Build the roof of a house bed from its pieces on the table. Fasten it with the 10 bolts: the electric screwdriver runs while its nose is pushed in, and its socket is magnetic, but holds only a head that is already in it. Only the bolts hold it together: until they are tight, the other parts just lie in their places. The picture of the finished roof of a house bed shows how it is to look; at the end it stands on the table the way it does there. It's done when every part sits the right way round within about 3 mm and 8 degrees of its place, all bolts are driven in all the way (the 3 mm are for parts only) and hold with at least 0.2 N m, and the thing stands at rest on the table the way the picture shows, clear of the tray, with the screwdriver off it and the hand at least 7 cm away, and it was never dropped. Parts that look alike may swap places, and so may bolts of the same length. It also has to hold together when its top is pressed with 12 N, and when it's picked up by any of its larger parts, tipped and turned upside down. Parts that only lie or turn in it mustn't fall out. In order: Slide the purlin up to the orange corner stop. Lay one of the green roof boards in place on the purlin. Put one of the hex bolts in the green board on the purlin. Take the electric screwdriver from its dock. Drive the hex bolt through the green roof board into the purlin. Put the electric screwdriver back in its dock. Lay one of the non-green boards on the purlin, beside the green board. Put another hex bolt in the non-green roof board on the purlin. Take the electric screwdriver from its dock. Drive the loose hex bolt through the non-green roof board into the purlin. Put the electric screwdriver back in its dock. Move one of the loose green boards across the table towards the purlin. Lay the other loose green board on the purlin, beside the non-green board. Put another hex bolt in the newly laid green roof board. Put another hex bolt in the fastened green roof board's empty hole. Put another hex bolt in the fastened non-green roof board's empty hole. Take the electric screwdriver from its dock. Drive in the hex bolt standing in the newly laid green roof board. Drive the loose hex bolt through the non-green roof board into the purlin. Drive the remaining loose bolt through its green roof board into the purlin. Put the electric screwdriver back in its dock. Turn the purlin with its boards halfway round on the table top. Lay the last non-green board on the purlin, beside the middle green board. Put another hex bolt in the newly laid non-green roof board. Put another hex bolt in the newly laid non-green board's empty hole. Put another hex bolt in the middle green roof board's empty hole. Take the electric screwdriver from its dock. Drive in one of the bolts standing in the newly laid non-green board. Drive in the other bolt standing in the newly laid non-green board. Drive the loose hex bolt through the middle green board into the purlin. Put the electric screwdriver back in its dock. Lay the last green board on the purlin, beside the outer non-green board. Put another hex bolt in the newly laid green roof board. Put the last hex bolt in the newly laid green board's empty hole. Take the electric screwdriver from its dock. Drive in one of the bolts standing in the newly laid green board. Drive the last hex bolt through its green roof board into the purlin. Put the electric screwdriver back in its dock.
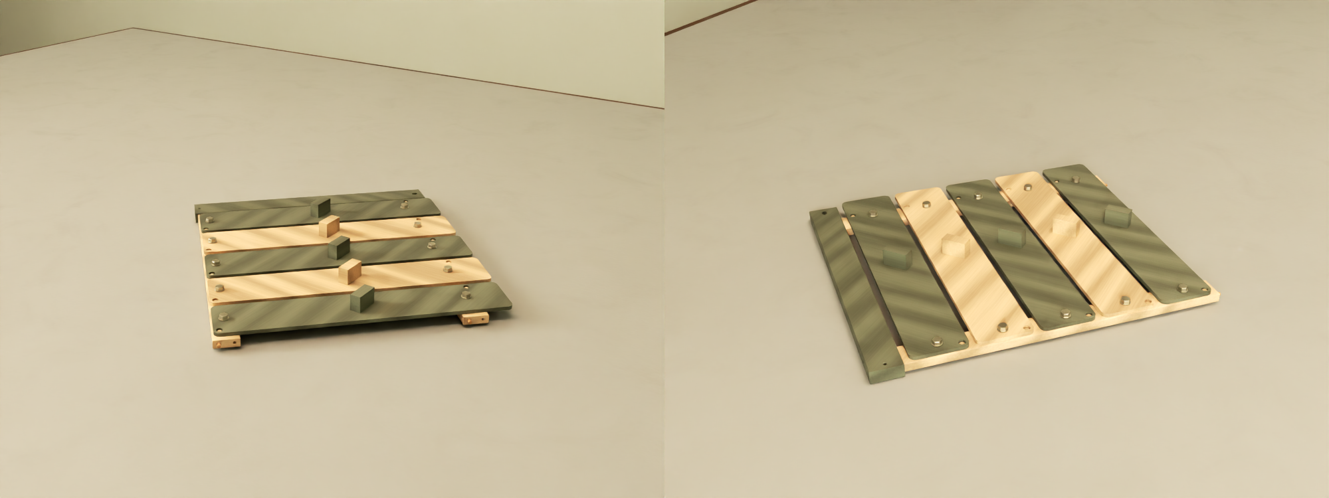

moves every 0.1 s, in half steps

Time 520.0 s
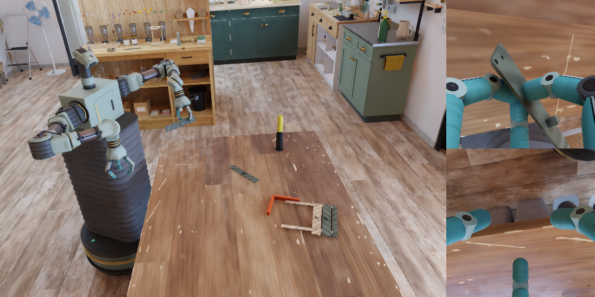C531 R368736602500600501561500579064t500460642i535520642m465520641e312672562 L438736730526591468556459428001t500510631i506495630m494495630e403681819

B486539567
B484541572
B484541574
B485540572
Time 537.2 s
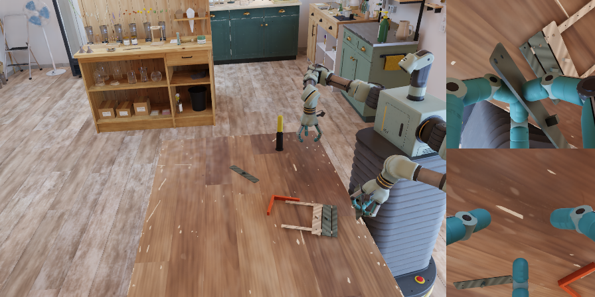C531 R601736656501600500498500400064t500460642i535520642m465520641e622672727 L621736511460591510412458525001t500509631i506495630m494495630e700681465

B513545507
B511540507
B510535506
B508530505
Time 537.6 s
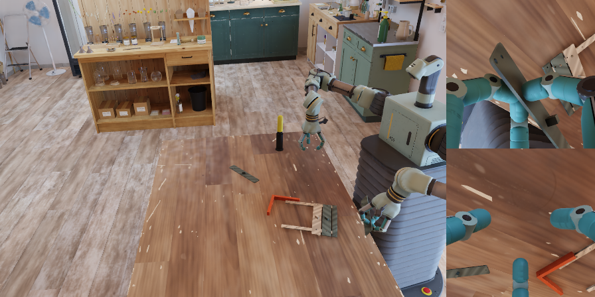C531 R600735637501600500500500400064t500460642i535520642m465520641e619672707 L622736493459591510412458523001t500509631i506495630m494495630e702681447

B507524504
B505518503
B503511501
B501505500
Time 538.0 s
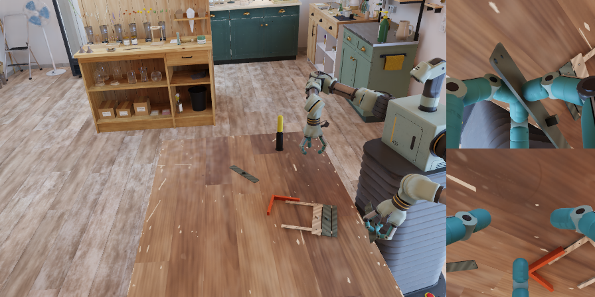C531 R599735629501600500501500400064t500460642i535520642m465520641e618672698 L623736485459591510412458522001t500509631i506495630m494495630e704681438

hold
hold
hold
hold
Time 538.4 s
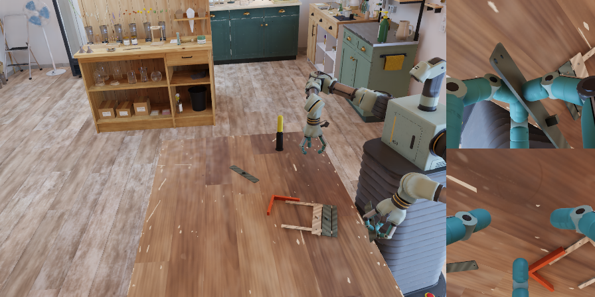C531 R599736630501600500501500400064t500460642i535520642m465520641e618672697 L623735486459591509412458523001t500509631i506495630m494495630e704681438

hold
hold
hold
hold
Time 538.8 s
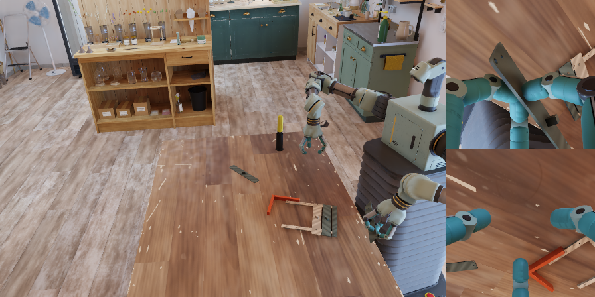C531 R599736629501600500501500400064t500460642i535520642m465520641e618672697 L623736485459591509412458522001t500509631i506495630m494495630e704681438

hold
hold
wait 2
B501498502
B505493507
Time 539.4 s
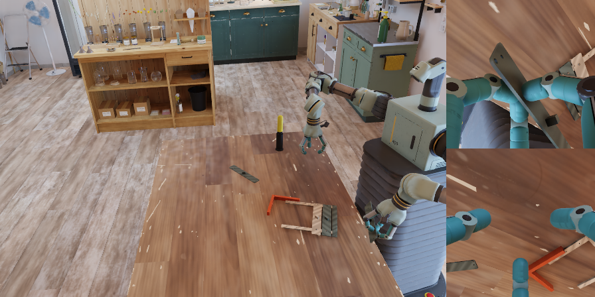C531 R599735629500600500501500400064t500460642i535520642m465520641e617672697 L623736485459591509412458522001t500509631i506495630m494495630e704681438

B507490510
B505492507
hold
hold
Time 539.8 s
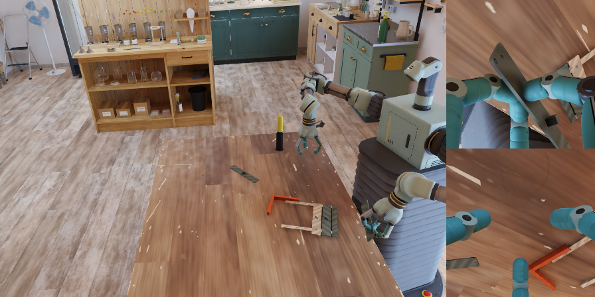C531 R594736630501600500503500400064t500460642i535520642m465520641e613672698 L621736487460591508411459521001t500509631i506495630m494495630e704681441

hold
hold
hold
hold
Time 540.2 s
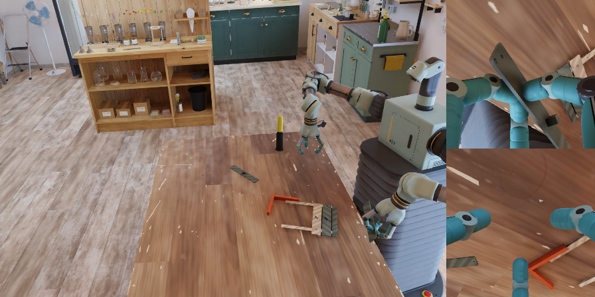C531 R596735630500600500503500400064t500460642i535520642m465520641e613672698 L622736486459591509411458521001t500509631i506495630m494495630e704681441

hold
hold
hold
hold
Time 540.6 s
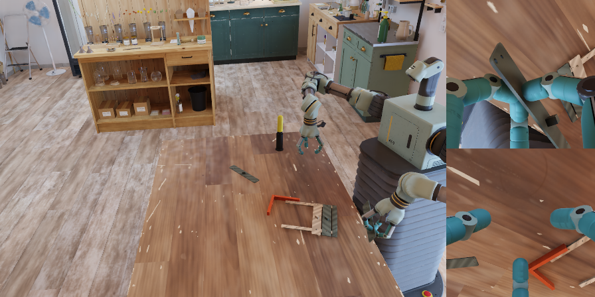C531 R596736630501600500503500400064t500460642i535520642m465520641e613672698 L622736486459591508411458521001t500509631i506495630m494495630e704681441

hold
hold
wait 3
R502498496499500498500t500501499i499500499 L500498504
R499498487499498494500 L497498511
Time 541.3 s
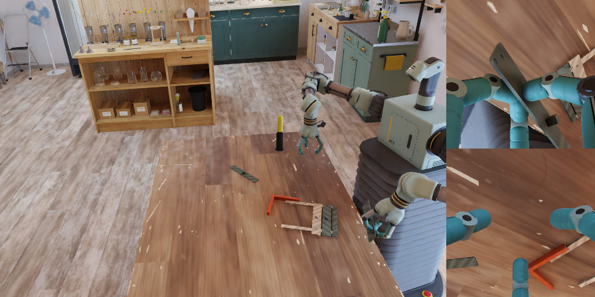C531 R596736629501600500503500400063t500460641i534520641m465520641e613672698 L622736486459591508411458521001t500509631i506495630m494495630e704681441

R495498471498494488500t500503497i498499499m502499499 L492500523
R492500449494488478500t500504499i495497499m506497499 L486504536
R490502430489484469500t500509498i489493497m511494496 L477506552
R486502411486480460500t500514496i483490493m518490493 L466508570
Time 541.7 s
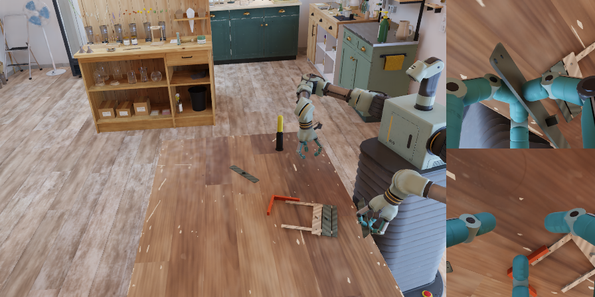C531 R594736619517598496511494401047t500467639i527516639m473516639e606672690 L619737494459591508411458521001t500509631i506495630m494495630e697681441

R483500402483480454500 L463510584
R482502395480478454500t500510494i487492492m513492492 L461510589
R483502394479480455500t500494499i505503497m494503497 L463508588e394498536
R485502393477480456500t500495497i508505499 L463508588501502502500
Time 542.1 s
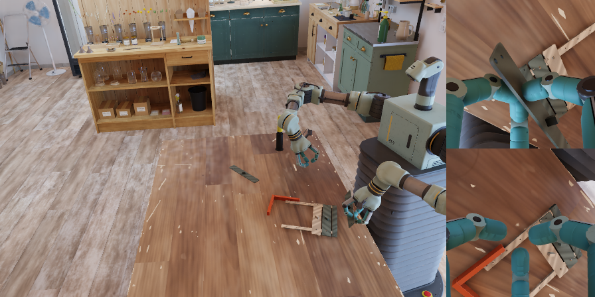C531 R591736599547588490520478405028t500474634i517510632m483510632e595676671 L611739510459591508411459521001t500509631i506495630m494495630e677681446

R485500393475482457500t500495499i507504501m493504501 L462508591
R485502393472482456500t500503499i502501501 L462510591
R486502395472484456500t500498501i499499500m501500500 L463506588
R487502397472486459500t500503497i490494496m510495496 L464506583
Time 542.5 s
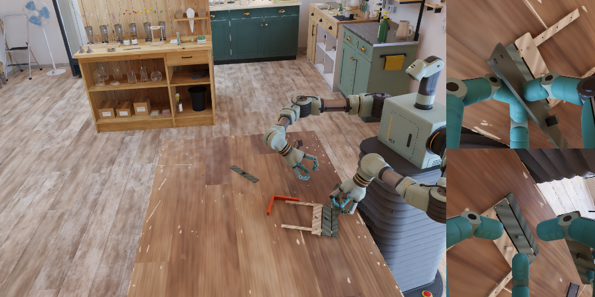C531 R588736579572567483521456413035t500472634i521512633m478512632e588683647 L603741527459591509412458521001t500509631i506495630m494495630e658682456

R489502405474488462500t500507495i485492493m515492493 L467506579e422500561
R492502417477490467500t500512493i482490489m518490489 L473504566
R494502430480492472500t500511495i486492491m514492491 L478502554
R497502451485494478500t500506499i495497498m505496498e528544369 L484502541
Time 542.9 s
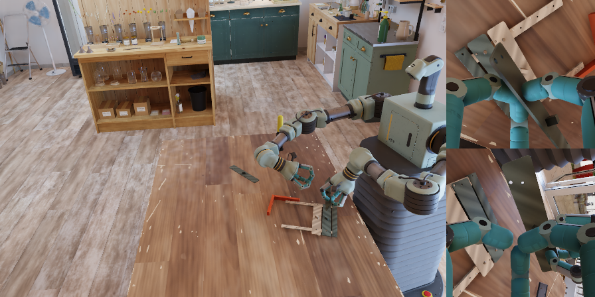C531 R586737563586547481515440421004t500485626i507501624m493503625e589691621 L598743539459591509412458521001t500509631i506495630m494495630e646682466

R500500463489496485500t500496506i509507508m491506508 L489502529
R501496478492500493500t500496506 L494500517
R505494488i509507506
Rm496502502 L502496503
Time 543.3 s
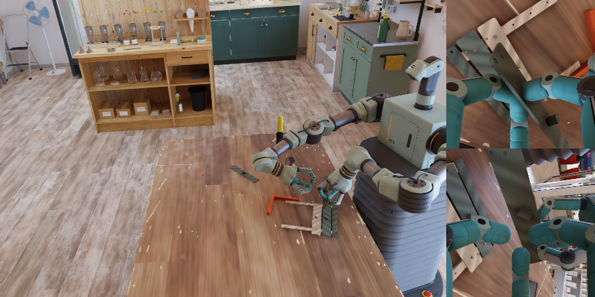C531 R585736558588543479513436424020t500481632i515509632m484509633e594696605 L596743541459591509412458521001t500509631i506495630m494495630e643682470

hold
hold
R510496506
hold
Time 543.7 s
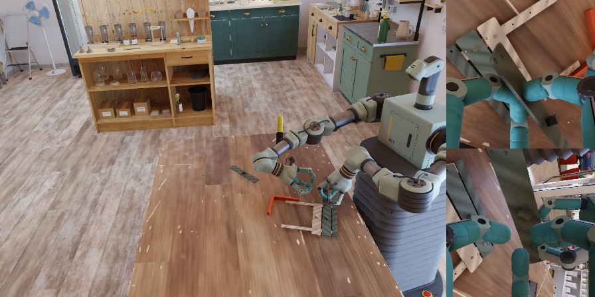C531 R585737559588542479513436424021t500481633i516509633m484509633e594696605 L596743542459591509412458521001t500509631i506495630m494495630e643683470

hold
hold
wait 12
R517500506500498500500
R525504504e488490535
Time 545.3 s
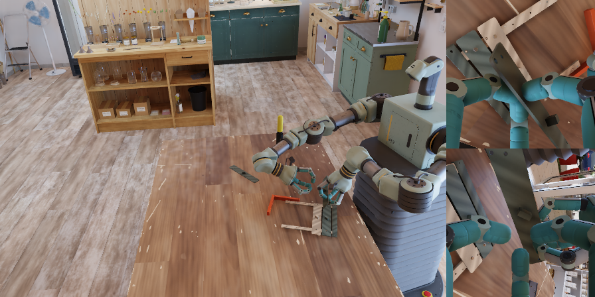C531 R585737559588542480513436424021t500481633i516510633m484509633e593696605 L596743542459591509412458521001t500509631i506495630m494495630e643683470

R537508500498500504500
R544512496498502508500
R549510493e487504558
R549514493500500507500
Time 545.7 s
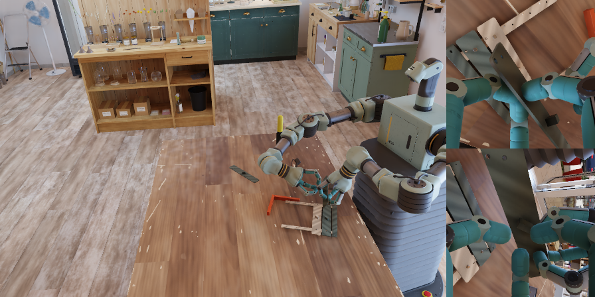C531 R592739558587545479515436425021t500481633i516510633m484509633e590693618 L596743542459591509412458521001t500509631i506495630m494495630e643683470

R541514495
R530510497499500503500
R520506498
R512502500
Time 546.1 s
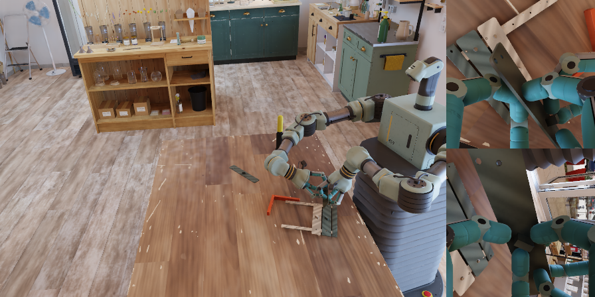C531 R598742557586547479517436425021t500481633i516510633m484509633e589695623 L596743542459591509412458521001t500509631i506495630m494495630e643683470

hold
hold
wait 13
R503498501
R503500498
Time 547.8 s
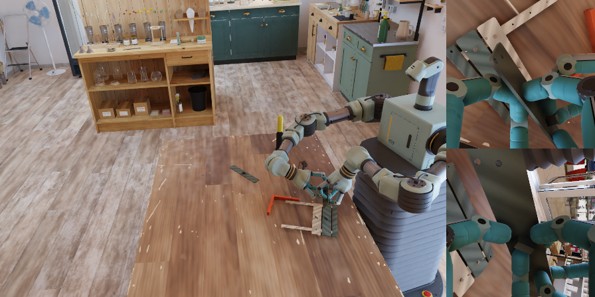C531 R598742557586546479517436425021t500481633i516510633m484509633e589695623 L596743542459591509412458521001t500509631i506495630m494495630e643683470

hold
hold
hold
Rt500502500i499499500m502499500
Rt500506500i496497500m505497500
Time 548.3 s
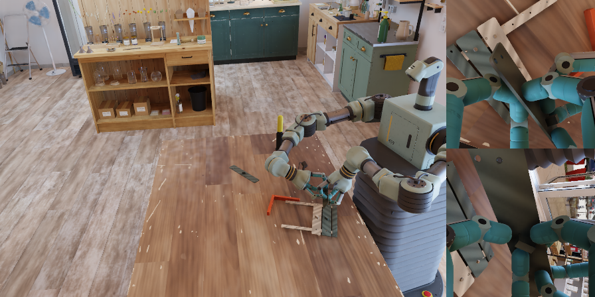C531 R598742556586546479517436425020t500482633i516509633m484509633e589696622 L596743542459591509412458521001t500509631i506495630m494495630e643683470

hold
Rt500505500i496498500m505497500
Rt500504500i495498500m505497500
Rt500504500i495498500m505497500
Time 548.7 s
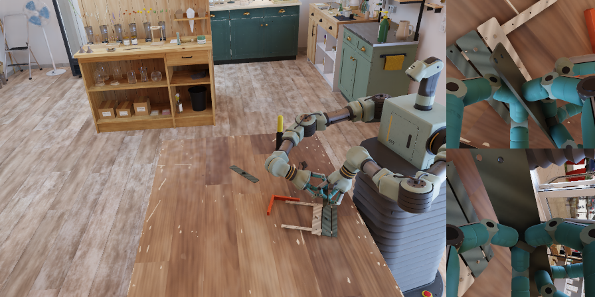C531 R598742556586546479517436425008t500489633i511506633m490506634e589696622 L596743542459591509412458521001t500509631i506495630m494495630e643683470

Rt500504500i498499500m501500499
Rt500501499i498499498m503499497
Rm504499497
R503498501i497499498
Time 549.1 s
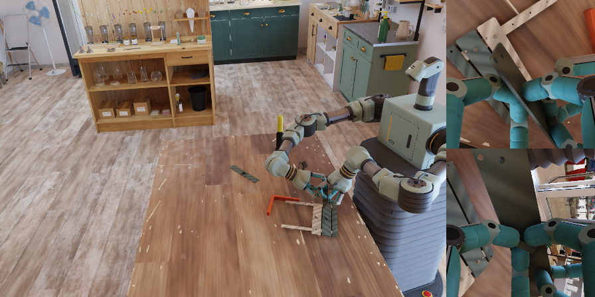C531 R598742556586546479517436425007t500490632i511506633m490505633e589696622 L596743542459591509412458521001t500509631i506495630m494495630e643683470

Rm503499498
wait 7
Lt500497498i497503497m504503497
Lt500501500i499500500m501500500
Lt500502500i501499500m499499500
Lt500503500i502498500m497498500
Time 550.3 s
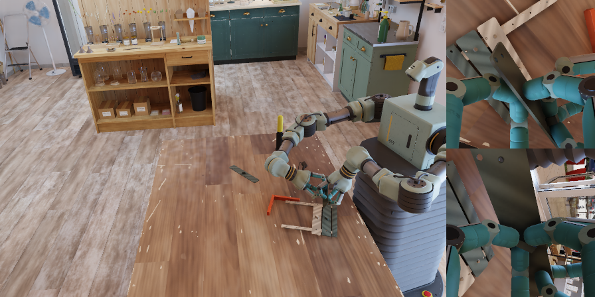C531 R598743556586546479517436425007t500490632i511506633m490505633e589696622 L596743542459591509412458521004t500511631i507494630m493494631e643683470

Ri497500498 Lt500503500i503498500m496498500
Lt500505500i506497500m494497500
Lt500504501i506498501m494498501
Lt500503502i505498502
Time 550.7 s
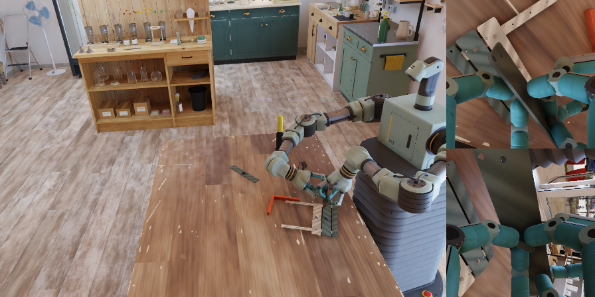C531 R598743556586546479517436425007t500490632i511506633m490505633e589696622 L596743542459591509412458521015t500516631i512492631m487492631e643683470

Li504499502m497499502
Lt500501501
Lt500506500i506497501m494497501
L503496501
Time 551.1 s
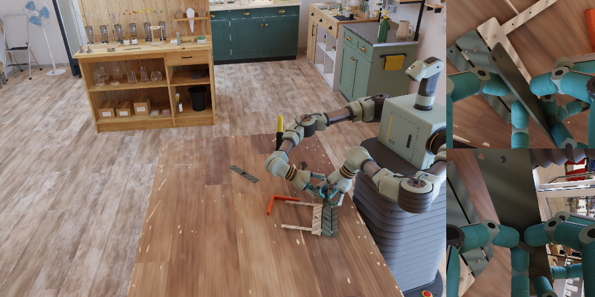C531 R598743556586546479517436425007t500490632i511506633m490505633e589696622 L596743542459591509412458521024t500520633i517490633m483490633e643683470

Li504498500m496498500
Rm503500499 L502496499
hold
hold
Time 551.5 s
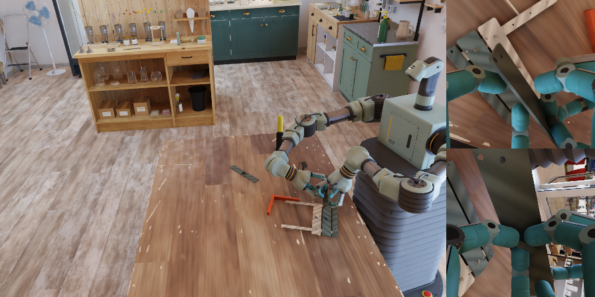C531 R598743556586546479517436425007t500490632i511506633m490505633e589696622 L596743541459591509412458521030t500523633i520488633m480488633e643683470

L504492502t500502500i502499500m498499500
L508486502
L514476501
L520466498
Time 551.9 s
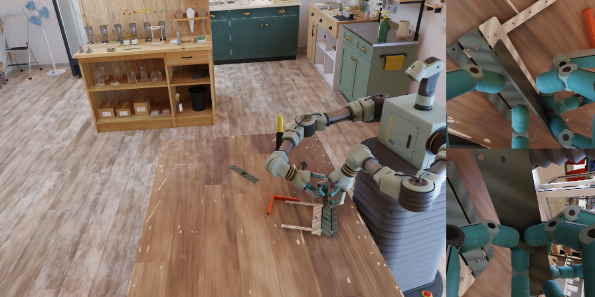C531 R598743556586546479517436425007t500490632i511506633m490506633e589696622 L598740541459591509412458521034t500525632i521488633m479488633e643681469

L521460497
L520456498
L516466500
L510480501
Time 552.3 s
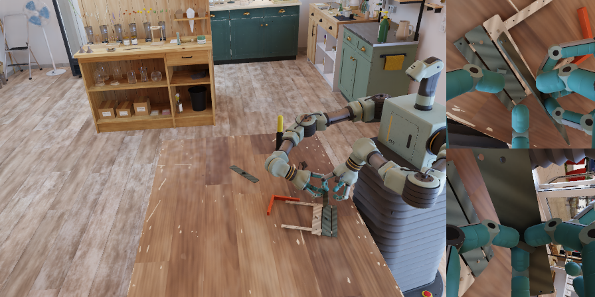C531 R598743556586546479517436425007t500490632i511506633m490506633e589696622 L601733541459591509412458521034t500525632i522487633m478487633e645677468

L505492501
hold
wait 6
R504498502495498503500 L503498498499500498500
R501500502491494508500 L508498491
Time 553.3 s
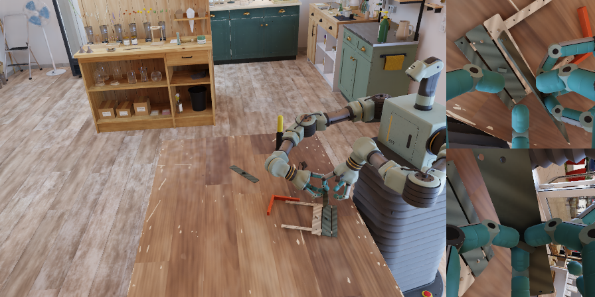C531 R598743556586547479517435426007t500490632i511506633m490506633e589696622 L601733541459591509412458521034t500525632i522487633m478487633e645676468

R499504503480488514500 L516496479497500495500
R498506501471480521500 L526498469498500492500
R496510500461472529500 L534498455498500488500
R495512499456468532500 L543500443497500486500
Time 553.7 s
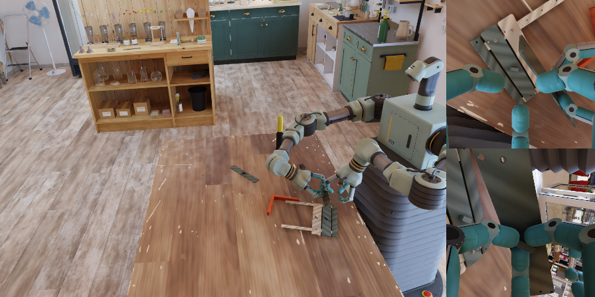C531 R597744556582554481534427441007t500490632i511506633m490506633e589695623 L605733535464593508410463522034t500525632i522487633m478487633e649675464

R493514500453464534500 L547500434496500484500
R493514500454460536500 L551500432495500482500
R493514500455458535500 L551500432496500481500
R494514501458456535500 L550502434496500481500
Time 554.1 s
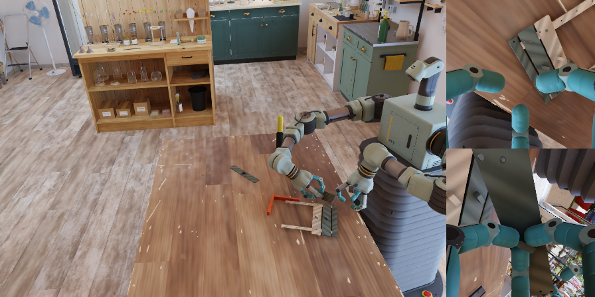C531 R595748556573566482561425476007t500490632i511506633m490506633e589693624 L614734522474596505406473523034t500525632i522487633m478487633e660674456

R494516501460454534500 L549502433496500481500e559490466
R493514500460452534500 L548502431495500482500
R493514500462450534500 L549502428495500482500
R493516500463450533500 L552504429495500482500
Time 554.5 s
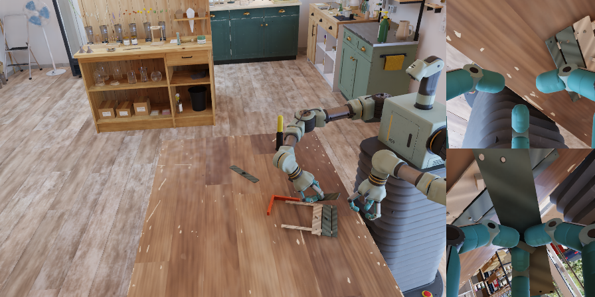C531 R593752556563576485578439517007t500490632i511506633m490506633e588691625 L624735508485599503404485523034t500525632i522487633m478487633e673673449

R493514500465448532500 L551502432495500482500
R490514499468446532500 L547500436495500482500
R491514500469444531500 L540500445496500484500
R491516500474444531500 L534500455498500488500
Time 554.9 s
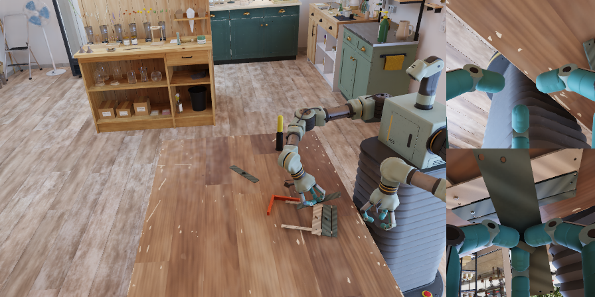C531 R590756555551585488575464555007t500490632i511506633m490506633e588690625 L633735496496600500403496524034t500525632i522487633m478487633e684673445

R494516501476442530500 L524500470498500492500
R493516500476440530500 L515498482497500495500
R493516500477440529500 L505496493
R493516500482440529500 L502496499
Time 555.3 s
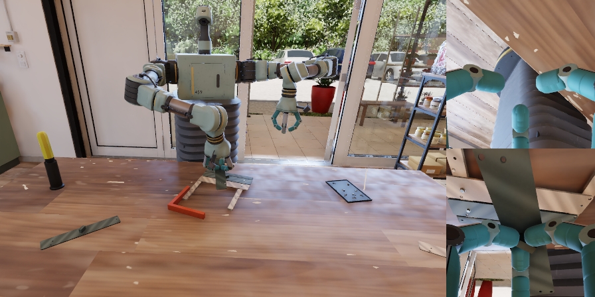C523 R499609461512592537420487559007t500490632i511506633m490506633e429538466 L566585504501600500469500405034t500525632i522487633m478487633e617522552

R500516493469438487500 L498498501
R499518491470436489500
R499518491472436490500
R499516491474436494500
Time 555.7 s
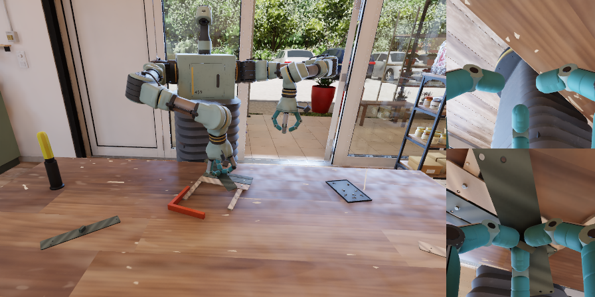C523 R499613458507597522402502522007t500490632i511506633m490506633e430536466 L566585504501600500469500405034t500525632i522487633m478487633e617522552

R500514490475436495500
R499516491474434498500
R500518493476438500500m504499498
R498522494478444500500t500499500
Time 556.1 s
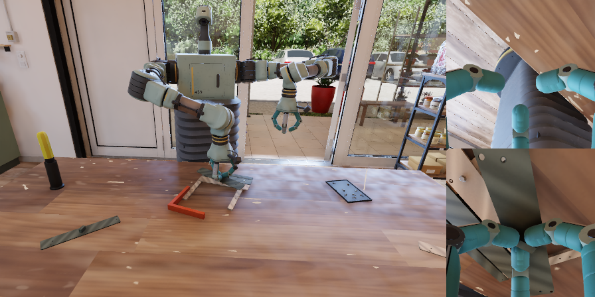C523 R500617456502600508402504479007t500490632i511506633m490506633e433534467 L566586504501600500469500405034t500525632i522487633m478487633e617522552

R499524496484456501500
R498526497489468502500
R498524501494482502500t500501499i497499498m503499498
R498520501
